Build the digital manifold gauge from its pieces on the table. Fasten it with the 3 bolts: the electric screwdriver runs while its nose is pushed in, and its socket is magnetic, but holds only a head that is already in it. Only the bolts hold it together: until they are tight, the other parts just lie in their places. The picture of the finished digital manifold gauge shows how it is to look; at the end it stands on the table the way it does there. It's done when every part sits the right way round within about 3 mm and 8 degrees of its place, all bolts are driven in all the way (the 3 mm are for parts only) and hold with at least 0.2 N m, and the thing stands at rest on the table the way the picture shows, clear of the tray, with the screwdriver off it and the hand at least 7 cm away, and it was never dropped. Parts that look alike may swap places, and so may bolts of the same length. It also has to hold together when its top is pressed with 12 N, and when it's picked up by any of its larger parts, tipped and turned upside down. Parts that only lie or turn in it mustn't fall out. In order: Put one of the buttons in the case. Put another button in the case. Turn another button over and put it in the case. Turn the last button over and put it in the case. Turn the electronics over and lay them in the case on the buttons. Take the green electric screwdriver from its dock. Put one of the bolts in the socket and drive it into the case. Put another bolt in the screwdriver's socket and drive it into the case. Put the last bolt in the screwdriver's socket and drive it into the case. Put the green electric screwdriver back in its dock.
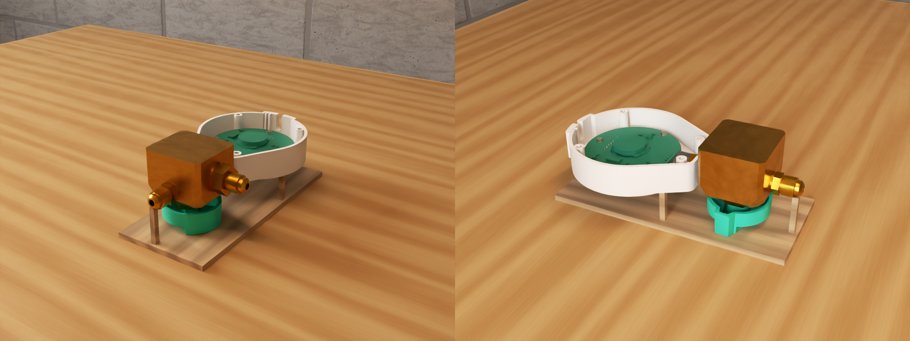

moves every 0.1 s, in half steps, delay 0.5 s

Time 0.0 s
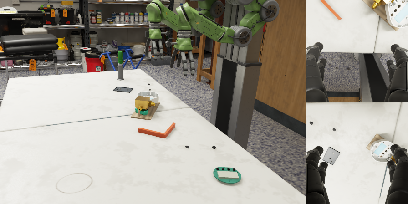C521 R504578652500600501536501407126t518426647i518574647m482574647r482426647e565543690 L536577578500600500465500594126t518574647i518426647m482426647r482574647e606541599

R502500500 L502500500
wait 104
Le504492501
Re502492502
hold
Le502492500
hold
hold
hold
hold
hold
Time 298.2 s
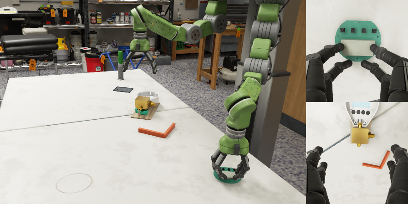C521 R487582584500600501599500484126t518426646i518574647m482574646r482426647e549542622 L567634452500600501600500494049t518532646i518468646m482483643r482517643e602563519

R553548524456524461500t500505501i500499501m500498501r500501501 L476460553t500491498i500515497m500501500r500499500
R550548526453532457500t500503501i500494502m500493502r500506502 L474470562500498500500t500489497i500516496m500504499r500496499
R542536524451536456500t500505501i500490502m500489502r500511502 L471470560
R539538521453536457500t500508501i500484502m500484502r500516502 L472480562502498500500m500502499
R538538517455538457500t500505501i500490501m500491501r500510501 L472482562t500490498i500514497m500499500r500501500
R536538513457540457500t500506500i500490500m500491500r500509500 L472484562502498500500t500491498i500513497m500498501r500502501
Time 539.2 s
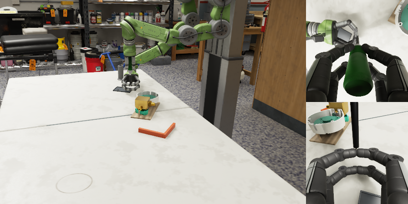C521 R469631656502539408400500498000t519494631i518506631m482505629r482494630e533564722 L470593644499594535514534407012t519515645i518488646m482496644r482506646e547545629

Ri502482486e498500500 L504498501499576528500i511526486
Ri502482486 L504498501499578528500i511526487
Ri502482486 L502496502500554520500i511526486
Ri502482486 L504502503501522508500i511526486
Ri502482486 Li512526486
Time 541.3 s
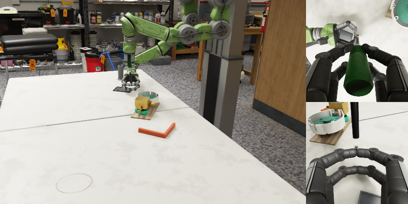C521 R469630656502539408400500498000t519494631i518506631m482505629r482494630e533564722 L470588642499594535501535406012t519515645i518488646m482496644r482506646e546544628

Ri503482486 Li512526487
Ri503482486 Li512526486
Ri503482486 Li512526486
Ri503482486 Li512526486
Ri503482486 Li512526487
Ri503482486 Li512526487
Ri503482486 Li512526487
Ri503482486 Li512526486
Ri503482486 Li512526486
Ri503482486 Li512526487
Ri503482486 Li512526487
Ri503482486 Li512526487
Ri504482486 Li512526487
Ri504482486 Li512526487
Ri504482486 L502498500i512526487
Ri504482486 L494500501i512526487
Ri504482486 L486500501i512526487
Ri504482486 L487498502i512526487
Ri504482486 Li512526487
Ri504482486 Li512526487
Ri504482486 Li512526487
Ri504482486 Li512526487
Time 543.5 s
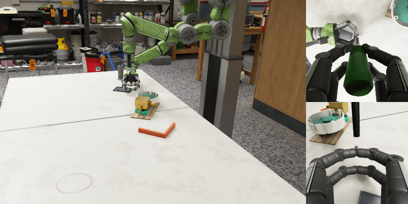C521 R469631656502539408400500498000t519494631i518506631m482505629r482494630e533564722 L469588642499594535501535406012t519515645i518488646m482496644r482506646e546544628

Ri504482486 Li512526487
Ri504482486 Li512526487
Ri504482486 Li512526487
Ri504482486 Li513526487
Ri504482486 Li513526487
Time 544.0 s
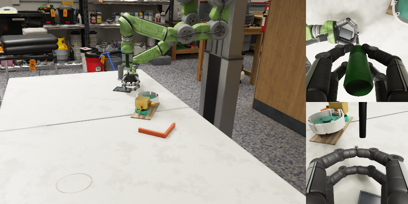C521 R469631656502539408400500498000t519494631i518506631m482505629r482494630e533564722 L468589642499594535501535406012t519515645i518488646m482496644r482506646e544543628

Ri504482486 Li513526487
Ri504482486 Li513525487
Ri504482486 Li513525487
Ri504482486 Li513525487
Ri504482486 Li513526487
Ri504482486 Li513525487
Ri504482486 Li513525487
Ri504482486 Li513525487
Ri505482486 Li513525487
Rt499511492i505482485 Li513525487
Ri505482485 Li513525487
Ri505482486 Li513525487
Ri505482486 Li513525487
Ri505482486 Li513525487
Ri505482486 Li513525487
Ri505482486 Li513525487
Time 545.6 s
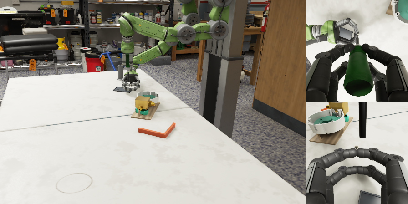C521 R469631656502539408400500498000t519494631i518506631m482505629r482494630e533564722 L468589642499594535501535406012t519515645i518487646m482496644r482506646e544543628

Ri504482486 Li513525487
Ri504482486 Li513525487
Ri504482486 Lt498483492i513525487
Ri504482486 Li513525487
Ri504482486 Li513525487
Ri504482486 Li513525487
Ri504482486 Li513525487
Ri504482486 Li513525487
Ri504482486 Li513525487
Ri504482486 Li513525487
Ri504482486 Li513525487
Ri504482486 Li513525487
Ri504482486 Li513525487
Ri504482486 Li513525487
Ri504482486 Li513525487
Ri504482486 Li513525487
Ri504482486 Li513525487
Ri504482486 Li513525487
Ri504482486 Li513525487
Ri504482486 Li513525487
Ri504482486 Li513525487
Ri504482486 Li513525487
Ri504482486 Li513525487
Ri504482486 Li514525487
Ri504482486 Li514525487
Ri504482486 Li514525487
Ri503482486 Li514525487
Ri503482486 Li514525487
Ri503482486 Li514525487
Ri503482486 L504498499i514525487
Ri503482486 L508502499i514525487
Ri503482486 L512508502i514525487
Ri503482486 L514510503i514525487
Ri503482486 L514508503i514525487
Ri503482486 L510504502i514525487
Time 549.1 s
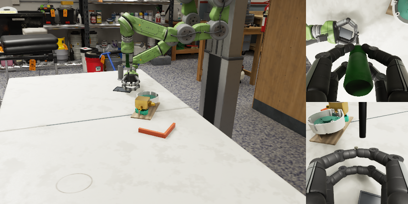C521 R469631656502539408400500498000t518494631i518506631m482505629r482494630e533564722 L468589642499594535501535406012t519515645i518487646m482496644r482506646e544543628

Ri503482486 L506504501i514525487
Ri503482486 L504502501i514525487
Ri503482486 Li514525487
Ri503482486 L502498500i514525487
Ri503482486 L502498500i514525487
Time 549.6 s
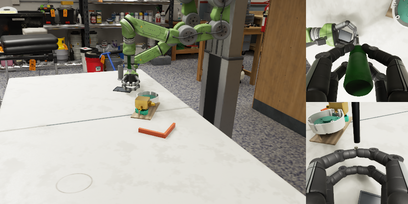C521 R469631656502539408400500498000t518494631i518506631m482505629r482494630e533564722 L470591643499594535501535406012t519515645i518487646m482496644r482506646e546545628

Ri503482486 Li514525487
Ri503482486 Li514525487
Ri503482486 Li514525487
Ri503482486 Li514525487
Ri503482486 Li514525487
Ri503482486 Li514525487
Ri503482486 Li514525487
Ri503482486 Li514525487
Ri503482486 Li514525487
Ri503482486 Li514525487
Ri503482486 Li514525487
Ri502482486 Li514525487
Ri502482486 Li514525487
Ri502482486 Li514525487
Ri502482486 Li514525487
Ri502482486 Li514525487
Ri502482486 Li514525487
Ri502482486 Li514525487
Ri502482486 Li514525487
Ri502482486 Li514525487
Ri502482486 Li514525487
Ri502482486 Li514525487
Ri502482486 Li514525487
Ri502482486 Li514525487
Ri502482486 Li514525487
Ri502482486 Li514525487
Ri502482486 Li514525487
Ri502482486 Li514525487
Ri502482486 Li514525487
Ri502482486 L502498500i514525487
Ri502482486 L502502502i514525487
Ri502482486 L501502504i514525487
Ri502482486 L502500502i514525487
Ri502482486 Li514525487
Ri502482486 Li514525487
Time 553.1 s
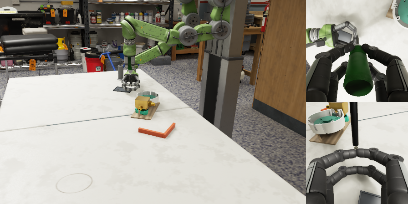C521 R469631656502539408400500498000t518494631i518506631m482505629r482494630e533564722 L470592643499594535501535406012t519515645i518487646m482496644r482506646e547546628

Ri502482486 Li514525487
Ri501482486 Li514525487
Ri501482486 Li514525487
Ri501482486 Li514525487
Ri501482486 Li514525487
Ri501482486 Li513525487
Ri501482486 Li513525487
Ri501482486 Li513525487
Ri501482486 Li513525487
Ri501482486 Li513525487
Ri501482486 Li513525487
Ri501482486 Li513525487
Ri501482486 Li513525487
Ri501482486 Li513525487
Ri501482486 Li513525487
Ri501482486 Li513525487
Ri501482486 Li513525487
Ri501482486 Li513525487
Ri501482486 Li513525487
Li513525487
Li513525487
Li513525487
Li513525487
Li513525487
L502498500i513525487
L502500500500504502500i513525487
L502500502500530512500i513525487
L504498503500560522500i513525487
L504498501499576528500i513525487
Rt501510493 L504500499499576528500i513525487
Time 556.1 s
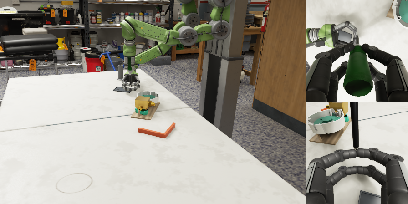C521 R469631656502539408400500498000t518494631i518506631m482505629r482494630e533564722 L470593643499594535501535406012t519515645i518487646m482496644r482506646e547546629

L504500501498550520500i513525487
L504500501501516506500i513525487
L504500501500474490500i513525487
L502500500500440478500i513525487
L502500502501422472500i513525487
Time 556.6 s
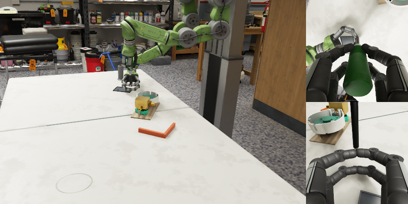C521 R469631656502539408400500498000t517494631i518506631m482505629r482494630e533564722 L470593643499594535456531416012t519515645i518487646m482496644r482506646e547548629

L502500500502420470500i513525487
L502500500502420470500i513525487
L502500500501420472500i513525487
L500500500501420472500i513525487e498490500
Ri500481485 L500500500501424472500i513525487
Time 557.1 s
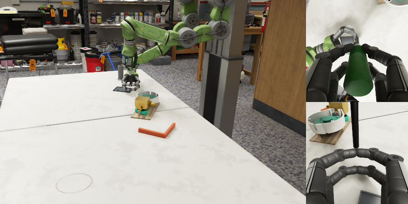C521 R469631656502539408400500498000t518493631i518506631m482505629r482494630e533564722 L470593643499594535469533411012t519515645i518487646m482496644r482506646e547548629

L502498498502450480500i513525487
L504498501501484494500i513525487
L504498501500526510500i513525487
L504498503498560522500i513525487
L504498503499578528500i513525487
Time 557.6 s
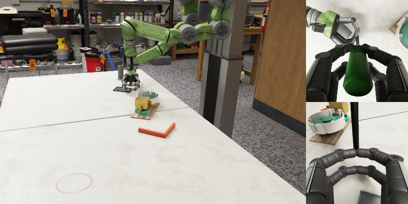C521 R469631656502539408400500498000t518493631i518506631m482505629r482494630e533564722 L470593644499594535545531417012t519515645i518487646m482496644r482506646e547544629

L504498501499578528500i513525487
L504500501501550518500i513525487
L504500501501520508500i513525487
L504498501i513525487
Li513525487
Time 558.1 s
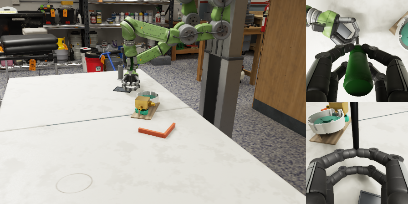C521 R469631656502539408400500498000t518493631i518506631m482505629r482494630e533564722 L470593644499594534532533411012t519515645i518487646m482496644r482506646e547544629

Li513525487
Rt500508494i501485488m500488492r500513491 Li513525487
Rt500507496i501487490m500490494r500510494 Li513525487
Rt500505497i501489492m500492496r500509495 Li513525487
Ri501490493m500493496r500507496 Li513525487
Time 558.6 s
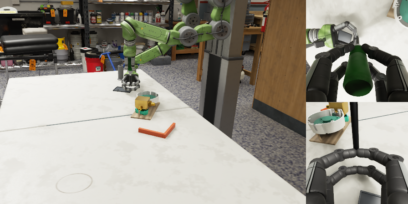C521 R469631656502539408400500498000t518493631i518506631m482505629r482494630e533564722 L470594644499594535500535406012t519515645i518487646m482496644r482506646e547546629

Rt500504498i501491494m500494497 Li513525487
Ri501492494m500495497r500506497 Li513525487
Rt500503498i501492494r500505497 Li513525487
Ri501493494m500496497 Li513525487
Ri501493495m500496498 L502494498i513525487
Rt500503499i501494495 L502492498i513525487
Ri501494495 L503488496i513525487
Ri501494496 L503484496i513525487
Ri501494496r500504498 L501480494i513525487
Rt500504497i500496498r500505497 L501482494i513525487
Rm500495498 L503484494i513525487
L503486494i513525487
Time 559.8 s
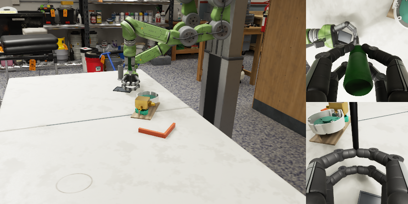C521 R469630656502539408400500498000t518493631i518506631m482506630r482494630e533564722 L470593644499594535501535406012t519515645i518487646m482496644r482506646e547546629

Li513525487
Li513525487
Li513525487
Li513525487
Li513525487
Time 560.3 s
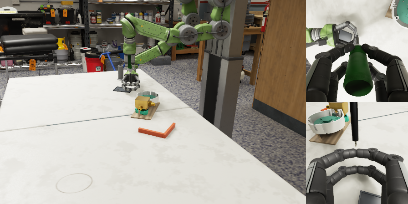C521 R469631656502539408400500498000t518494630i518504629m482506630r482494630e533564722 L470590642499594535501535406012t519515645i518487646m482496644r482506646e547544628

Li513525487
Li513525487
Li513525487
Li513525487
Li513525487
Li513525487
Li513525487
Li513525487
Li513525487
